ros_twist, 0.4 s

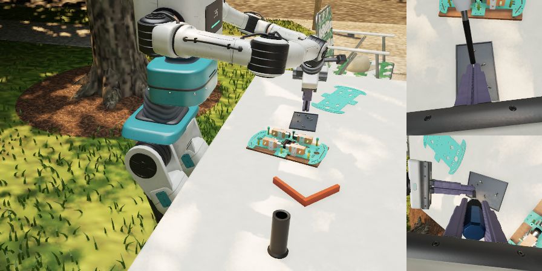R 449 127 150, -1 63 -78, 1 -78 -63, 28. L 447 222 52, 0 -63 -78, -100 0 0, 1. Base. Camera 451 -1186 658, -25 85 -47, 96 27 -1

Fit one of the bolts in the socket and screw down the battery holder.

right_twist: {linear: {x: -0.005, y: 0.005, z: 0.004}, angular: {x: 0.00, y: -0.40, z: 0.48}}
right_gripper: {position: 0.018}
left_twist: {linear: {x: 0.000, y: 0.000, z: 0.000}, angular: {x: 0.00, y: 0.00, z: 0.00}}
left_gripper: {position: 0.000}
cmd_vel: {linear: {x: 0.000, y: 0.000}, angular: {z: 0.000}}
